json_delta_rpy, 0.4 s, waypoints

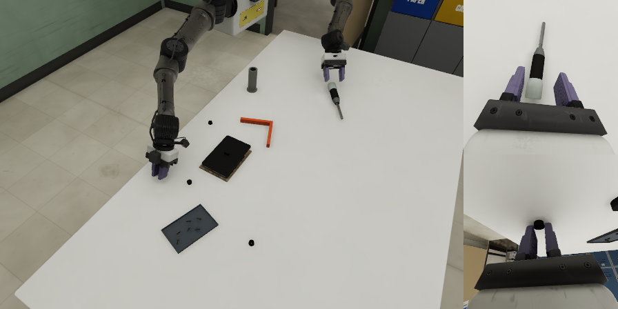R 354 -918 24, 5 -42 -91, 99 13 -1, 17. L 607 -109 76, 51 -64 -57, -78 -62 0, 54. Base. Camera 959 -1298 865, -41 53 -74, 79 61 0

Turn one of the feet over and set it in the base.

{"right": {"position": {"x": -0.2, "y": -1.5, "z": 6.9}, "grip": 0.00}, "left": {"position": {"x": -0.6, "y": 0.8, "z": 7.0}, "rotation": {"roll": 0.0, "pitch": -0.1, "yaw": 0.1}}, "base": {"forward": -0.1, "left": 0.1, "turn_left": 0.0}}
